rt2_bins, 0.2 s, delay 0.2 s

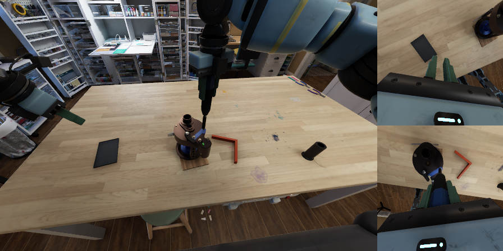R 547 -107 319, -1 0 -100, 40 -92 0, 32. L 521 296 275, 31 -22 -93, -57 -82 1, 17. Base. Head -6 45. Camera 203 -9 529, 70 -8 -71, -11 -99 0

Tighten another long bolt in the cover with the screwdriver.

0 128 128 128 127 127 128 255 128 128 128 128 128 128 218 128 128 128 128 128
